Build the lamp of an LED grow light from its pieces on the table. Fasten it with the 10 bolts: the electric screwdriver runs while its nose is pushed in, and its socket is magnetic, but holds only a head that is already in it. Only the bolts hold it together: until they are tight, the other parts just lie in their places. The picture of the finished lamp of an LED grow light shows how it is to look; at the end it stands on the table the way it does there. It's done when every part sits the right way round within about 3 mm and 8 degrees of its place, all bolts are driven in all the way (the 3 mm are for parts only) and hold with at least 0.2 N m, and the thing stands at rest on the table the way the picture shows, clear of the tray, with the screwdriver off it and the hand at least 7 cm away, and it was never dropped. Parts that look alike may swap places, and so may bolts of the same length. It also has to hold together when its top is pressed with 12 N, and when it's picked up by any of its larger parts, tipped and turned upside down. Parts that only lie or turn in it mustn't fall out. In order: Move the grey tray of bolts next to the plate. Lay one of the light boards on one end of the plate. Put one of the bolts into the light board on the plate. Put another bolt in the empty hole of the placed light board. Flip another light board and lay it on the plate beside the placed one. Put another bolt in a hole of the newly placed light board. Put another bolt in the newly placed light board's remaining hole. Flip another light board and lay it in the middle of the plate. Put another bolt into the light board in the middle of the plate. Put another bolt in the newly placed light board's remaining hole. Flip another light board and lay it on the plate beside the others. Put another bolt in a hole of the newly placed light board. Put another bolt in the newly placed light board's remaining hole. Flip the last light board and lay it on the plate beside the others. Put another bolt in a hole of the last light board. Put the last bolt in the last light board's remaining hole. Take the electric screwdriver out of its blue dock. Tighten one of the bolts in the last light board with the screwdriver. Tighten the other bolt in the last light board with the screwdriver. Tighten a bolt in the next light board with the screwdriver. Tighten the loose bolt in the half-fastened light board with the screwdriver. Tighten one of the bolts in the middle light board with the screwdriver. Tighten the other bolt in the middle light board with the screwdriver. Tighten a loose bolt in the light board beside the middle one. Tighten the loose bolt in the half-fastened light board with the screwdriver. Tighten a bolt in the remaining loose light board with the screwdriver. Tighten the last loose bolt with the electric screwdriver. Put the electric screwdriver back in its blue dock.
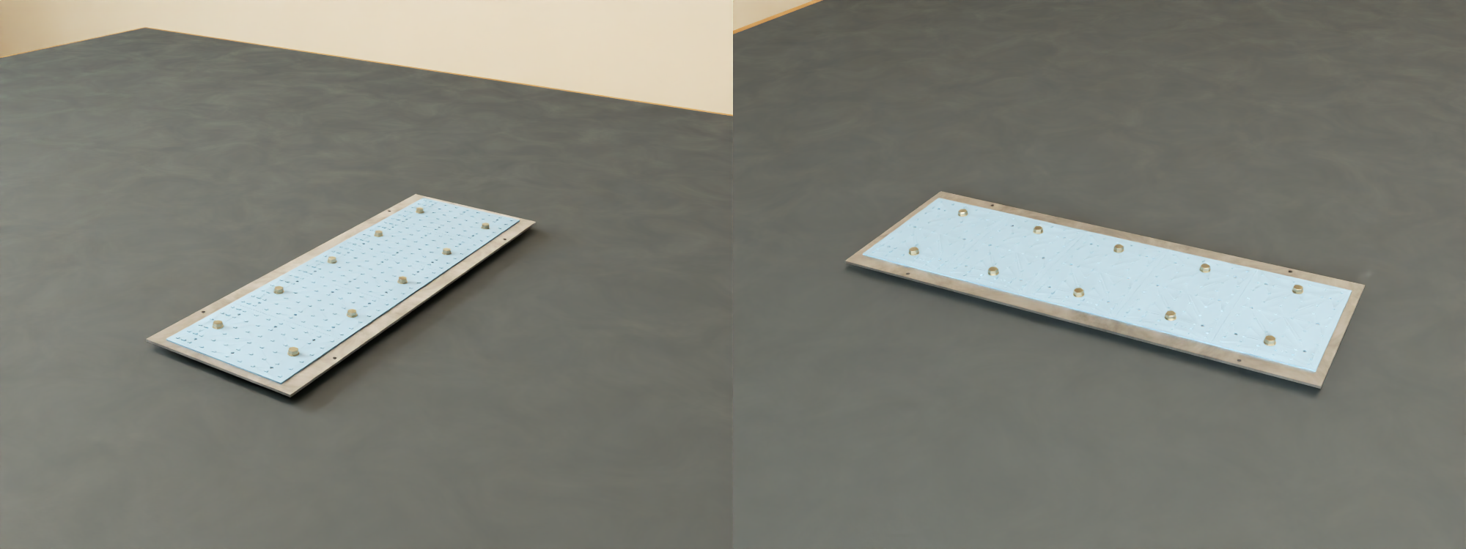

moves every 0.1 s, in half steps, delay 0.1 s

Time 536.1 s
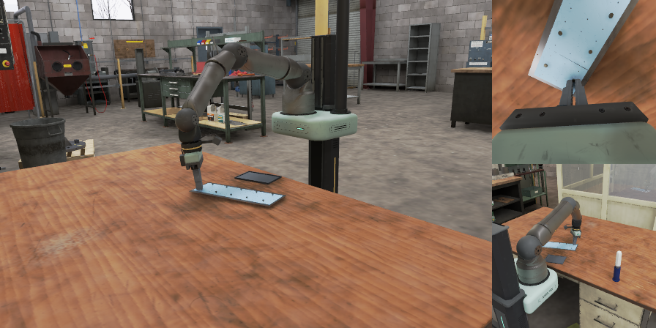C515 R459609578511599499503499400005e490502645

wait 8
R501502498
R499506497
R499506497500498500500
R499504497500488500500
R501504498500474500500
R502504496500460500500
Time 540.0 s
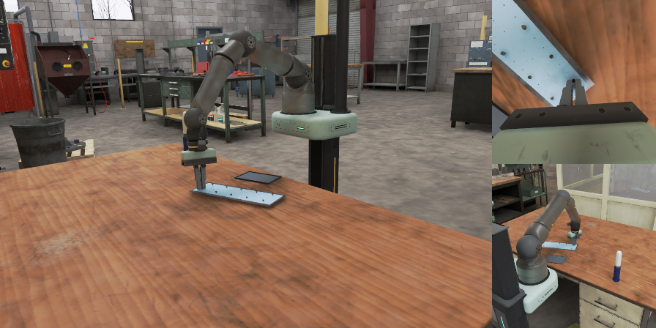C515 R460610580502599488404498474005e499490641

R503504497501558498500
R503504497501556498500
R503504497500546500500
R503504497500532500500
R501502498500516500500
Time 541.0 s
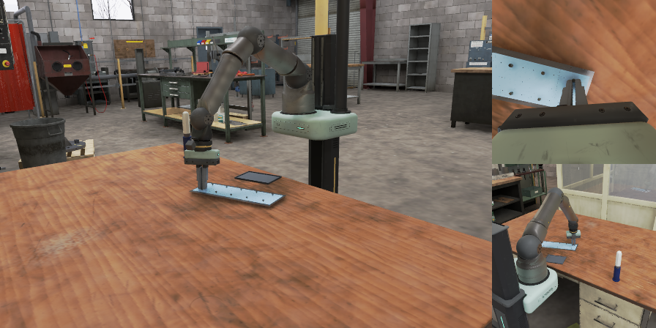C515 R461610580497599489402499522005e506489637

hold
R499500497500500500514
R499500497500500500508
R501500498
hold
hold
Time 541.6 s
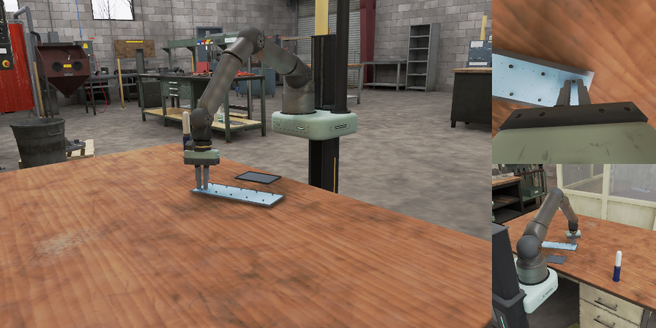C515 R461610579497599489402499522013e506489636

R499496502
R499490502
R502482501
R502478501
R500480500
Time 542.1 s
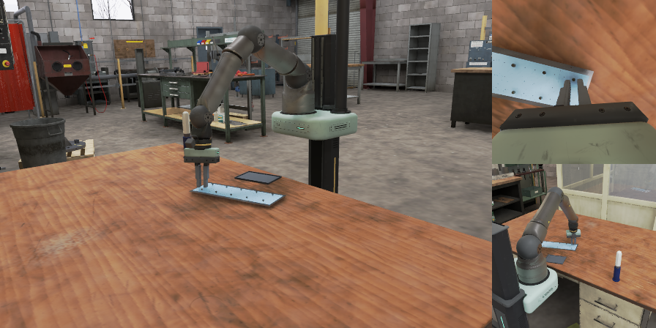C515 R461607579497599489402499522013e507486637

R498488499
R498494499
hold
hold
hold
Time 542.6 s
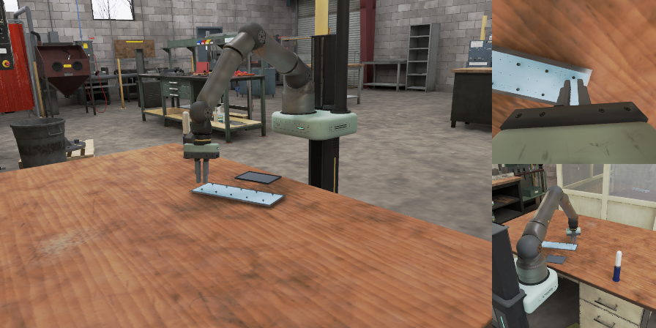C515 R461604579497599489402499522013e507485638

hold
hold
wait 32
R500500500500500500540
R502490501500500500540
R502476501500500500540
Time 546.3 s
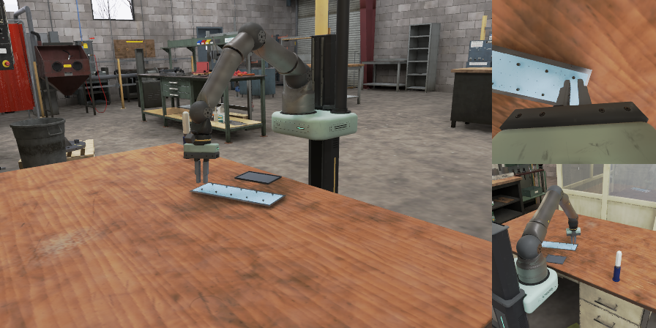C515 R461604579497599489402499522042e507484638

R501456503500500500527
R499440506e520460515
R497430518497500501500
R496428531497502501500
R489430550496504500500
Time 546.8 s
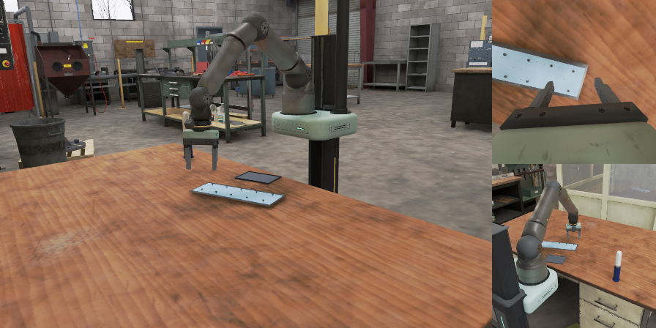C515 R461589582496599487403499522080e511472644

R489438565496504500500
R492440570496504500500
R493440571496506500500
R493442573493506501500
R492444575493508501500
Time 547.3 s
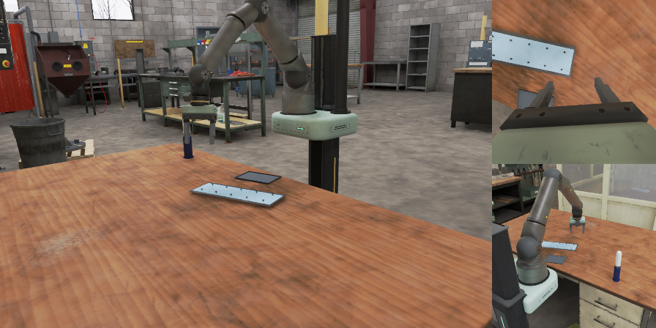C515 R458571601494598482404499527080e514454662

R485448576496510500500
R480450576497512501500
R483456580497516501500
R488460584497518501500
R489462587497518501500
